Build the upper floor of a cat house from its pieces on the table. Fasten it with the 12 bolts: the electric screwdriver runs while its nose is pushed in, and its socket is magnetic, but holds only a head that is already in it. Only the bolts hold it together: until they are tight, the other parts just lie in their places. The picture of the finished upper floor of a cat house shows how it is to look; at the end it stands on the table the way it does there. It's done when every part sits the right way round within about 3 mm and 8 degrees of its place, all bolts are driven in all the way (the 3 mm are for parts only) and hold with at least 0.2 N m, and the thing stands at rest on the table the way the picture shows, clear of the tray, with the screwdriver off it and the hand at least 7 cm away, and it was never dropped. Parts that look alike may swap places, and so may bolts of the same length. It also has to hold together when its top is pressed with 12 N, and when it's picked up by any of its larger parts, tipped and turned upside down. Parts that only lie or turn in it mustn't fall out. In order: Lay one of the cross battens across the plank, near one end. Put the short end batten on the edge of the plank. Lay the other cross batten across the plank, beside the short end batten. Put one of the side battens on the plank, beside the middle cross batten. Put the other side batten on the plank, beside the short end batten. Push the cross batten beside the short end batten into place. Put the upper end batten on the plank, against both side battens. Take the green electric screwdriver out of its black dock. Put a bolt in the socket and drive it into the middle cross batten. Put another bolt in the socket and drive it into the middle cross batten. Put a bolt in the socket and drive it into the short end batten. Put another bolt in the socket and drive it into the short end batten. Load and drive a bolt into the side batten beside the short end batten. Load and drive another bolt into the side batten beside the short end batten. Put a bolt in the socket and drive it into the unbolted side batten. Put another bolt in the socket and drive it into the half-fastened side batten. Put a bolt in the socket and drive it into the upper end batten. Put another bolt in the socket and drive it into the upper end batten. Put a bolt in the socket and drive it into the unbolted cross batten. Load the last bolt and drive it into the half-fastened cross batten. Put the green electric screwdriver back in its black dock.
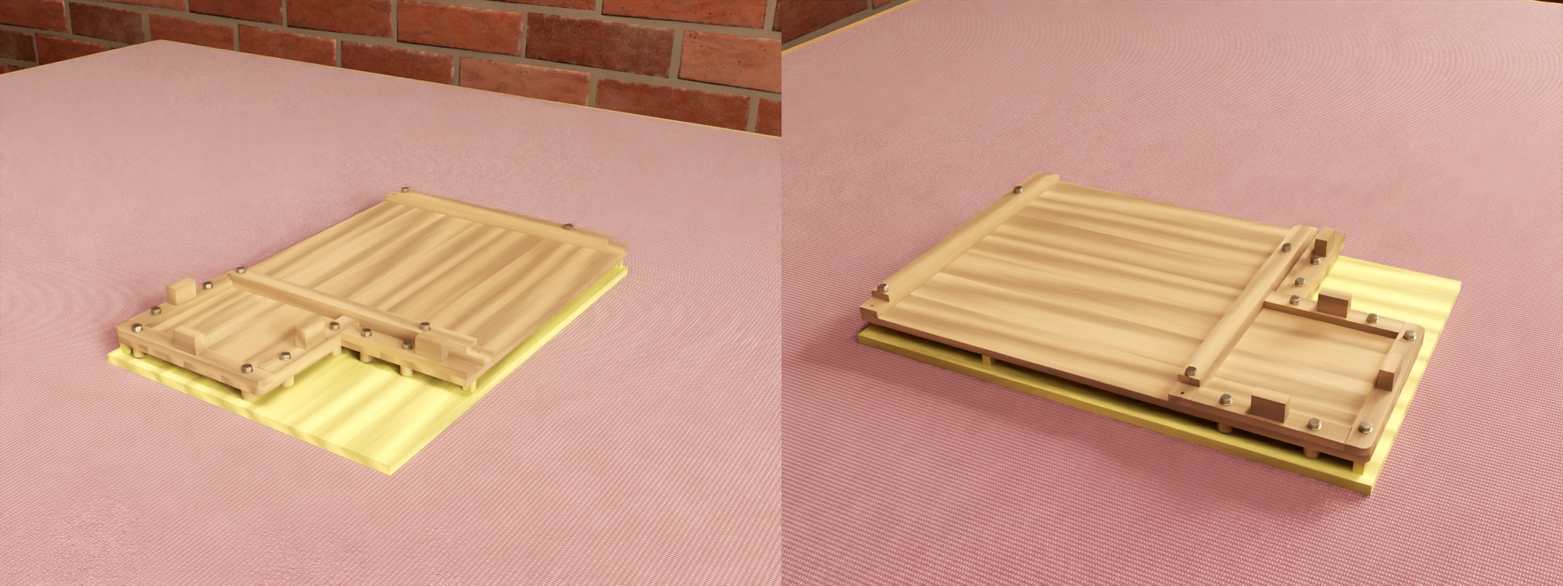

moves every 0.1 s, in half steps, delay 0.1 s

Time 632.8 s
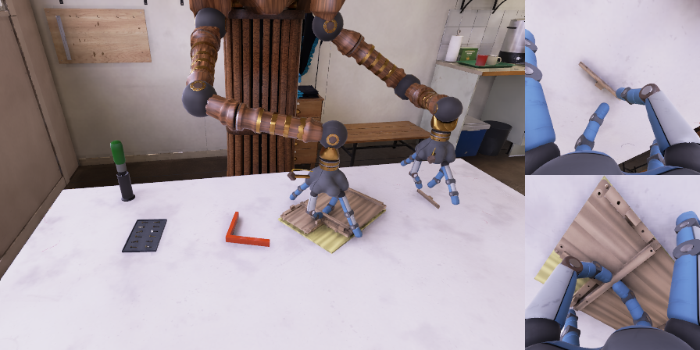C528 R551651462500600500574500567009t500485662i633500668m500514661r367500669e452563492 L652643503500600500402500479026t500523679i646500657m500477679r357500660e661578607

Ri495500503m500497498r498500498
Rt500501500i497500502r495500497
Ri500500499m500498499r493500495
Ri503500498m500499499r492500494
Ri506500496r492500494
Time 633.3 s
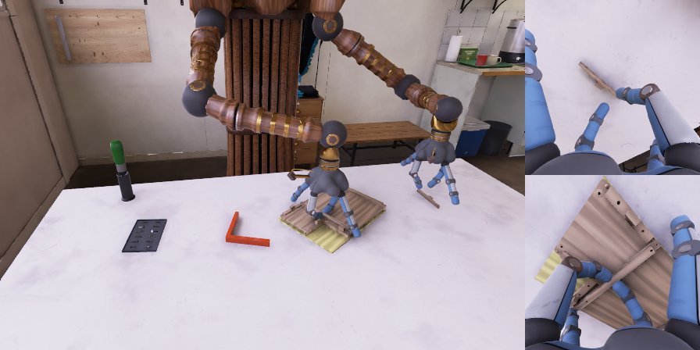C528 R551651462500600500574500567009t500485662i628500671m500514662r368500669e452563492 L652643503500600500402500479026t500523679i646500657m500477679r357500660e661578607

Rt499500500i507500495m500499499r492500494
R498498502i507500495r493500494
Ri506500496r495500495
R498496502
R498494502t500501499i499500500m500497498r496500497
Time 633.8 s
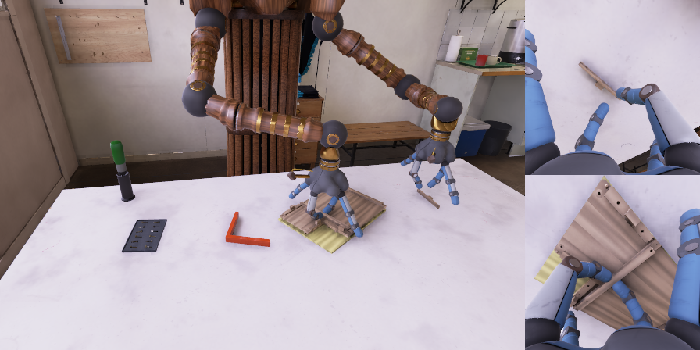C528 R551651462500600500574500567010t500485663i638500664m500515662r363500665e452563492 L652643503500600500402500479026t500523679i646500657m500477679r357500660e661578607

R498494502i497500502r496500497
R498494502i496500503r497500498
R498494502t500502499i497500503r501500500
Ri496500503r502500501
Rm501497498r503500502
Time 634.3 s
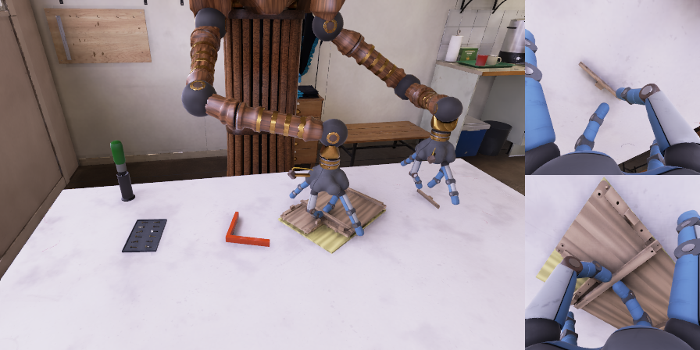C528 R551650462500600500574500567010t500485662i635500667m500514662r362500664e452563492 L652643503500600500402500479026t500523679i646500657m500477679r357500660e661578607

R496498502i499500500r507500505
Ri499500500
Rt500501499m501498499r504500503
Ri501500500r500500499
Ri502500499r498500498
